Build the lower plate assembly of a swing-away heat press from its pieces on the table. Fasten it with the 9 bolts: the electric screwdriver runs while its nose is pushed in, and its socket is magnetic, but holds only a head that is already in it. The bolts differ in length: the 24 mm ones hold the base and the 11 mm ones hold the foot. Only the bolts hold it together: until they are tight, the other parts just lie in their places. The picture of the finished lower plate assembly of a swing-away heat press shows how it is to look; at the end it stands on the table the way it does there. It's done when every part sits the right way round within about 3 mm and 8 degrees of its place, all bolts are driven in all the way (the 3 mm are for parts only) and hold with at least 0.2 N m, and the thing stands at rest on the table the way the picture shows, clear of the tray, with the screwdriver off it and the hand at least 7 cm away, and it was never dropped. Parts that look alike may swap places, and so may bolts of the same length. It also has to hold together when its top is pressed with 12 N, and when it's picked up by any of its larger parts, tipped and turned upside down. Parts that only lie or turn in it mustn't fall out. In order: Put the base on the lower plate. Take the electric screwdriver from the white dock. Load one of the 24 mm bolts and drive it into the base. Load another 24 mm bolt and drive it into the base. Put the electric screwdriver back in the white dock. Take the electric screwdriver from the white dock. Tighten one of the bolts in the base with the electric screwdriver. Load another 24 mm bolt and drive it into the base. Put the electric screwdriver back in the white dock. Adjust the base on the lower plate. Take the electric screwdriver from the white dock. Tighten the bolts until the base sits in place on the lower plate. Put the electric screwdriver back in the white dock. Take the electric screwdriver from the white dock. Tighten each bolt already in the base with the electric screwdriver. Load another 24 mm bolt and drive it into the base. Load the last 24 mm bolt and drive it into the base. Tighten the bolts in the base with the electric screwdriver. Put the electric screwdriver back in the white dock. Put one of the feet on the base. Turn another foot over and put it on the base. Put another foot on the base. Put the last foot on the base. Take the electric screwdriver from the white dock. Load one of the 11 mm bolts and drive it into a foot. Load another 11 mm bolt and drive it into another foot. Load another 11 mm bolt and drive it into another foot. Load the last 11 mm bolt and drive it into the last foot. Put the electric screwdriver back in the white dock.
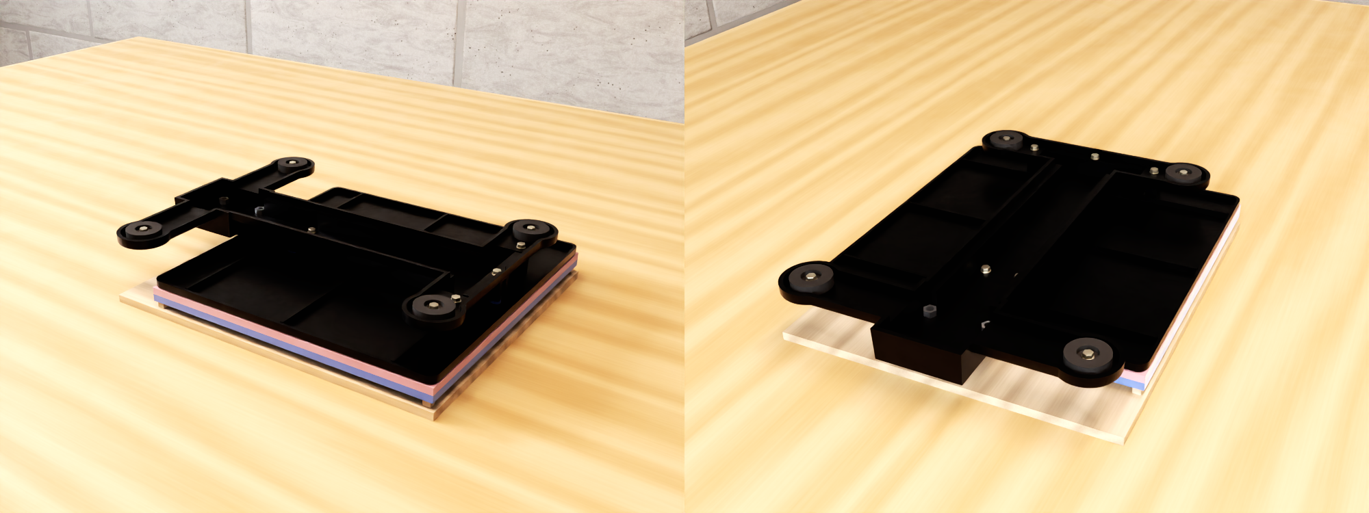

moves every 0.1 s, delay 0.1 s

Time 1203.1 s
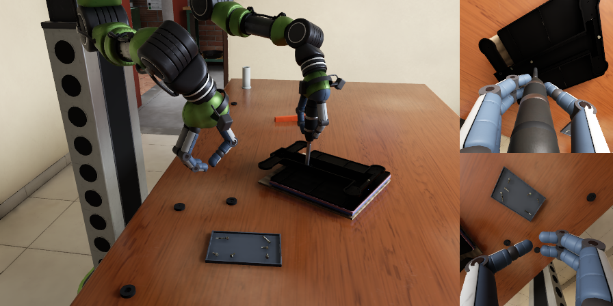C525 R485584416497600496417495444009t500486630i512513631m488513631e425526480 L549592480500600502532502405020t500519645i512484646m488480646e483519556

L499496502
L499492502
L499484502
L499476501
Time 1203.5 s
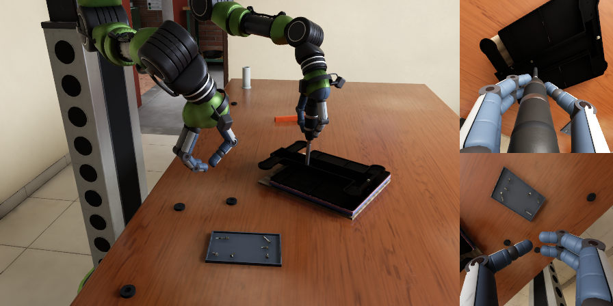C525 R485584416497600496417495444009t500486630i512513631m488513631e425527480 L549591481500600502532502405020t500519645i512484646m488480646e483519557

L499472501
L498477501
L498485501
hold
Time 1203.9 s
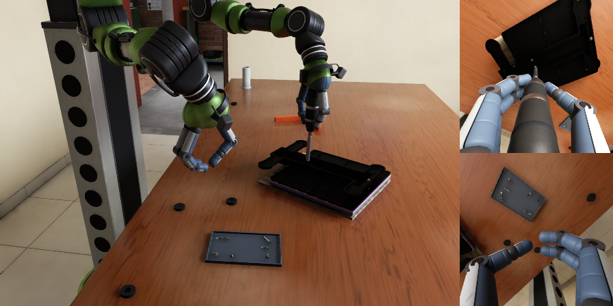C525 R485584416497600496417495444009t500486630i512513631m488513631e425526480 L549583481500600501532501405020t500519645i512484646m488480646e482519558

hold
hold
hold
hold
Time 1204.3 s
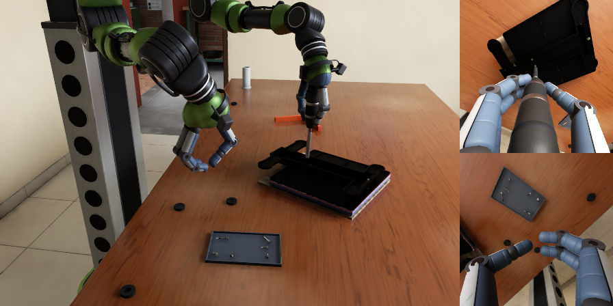C525 R485584416497600496417495444009t500486630i512513631m488513631e425526480 L549582480500600502532501405020t500519645i512484646m488480646e482519558

hold
hold
hold
hold
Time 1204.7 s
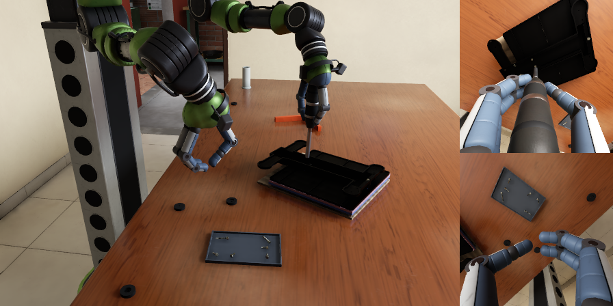C525 R485584416497600496417495444009t500486630i512513631m488513631e425526480 L549582480500600502532501405020t500519645i512484646m488480646e482519558

hold
hold
hold
hold
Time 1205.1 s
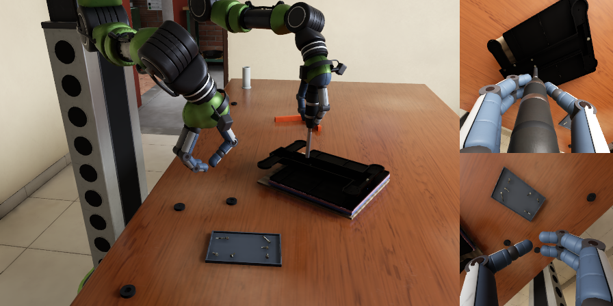C525 R485584416497600496417495444009t500486630i512513631m488513631e425526480 L549582480500600502532502405020t500519645i512484646m488480646e482519558

hold
hold
hold
hold
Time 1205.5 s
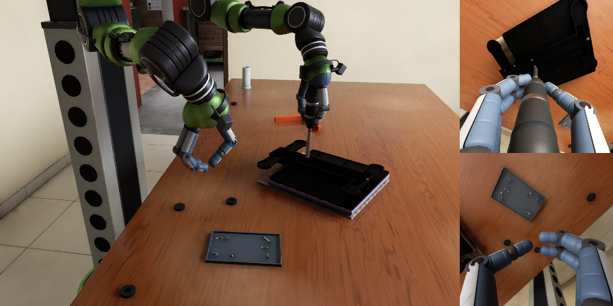C525 R485584416497600496417495444009t500486630i512513631m488513631e425526480 L549582480500600502532501405020t500519645i512484646m488480646e482519558

hold
hold
hold
hold
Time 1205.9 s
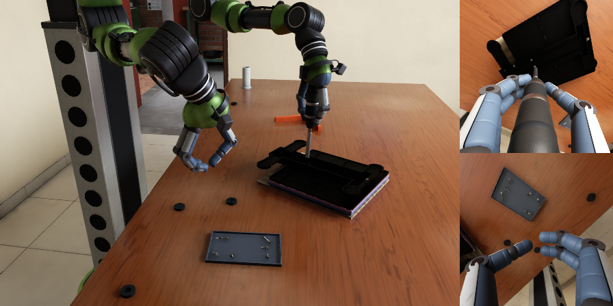C525 R485584416497600496417495444009t500486630i512513631m488513631e425526480 L549582480500600502532502405020t500519645i512484646m488480646e482519558

hold
hold
hold
hold
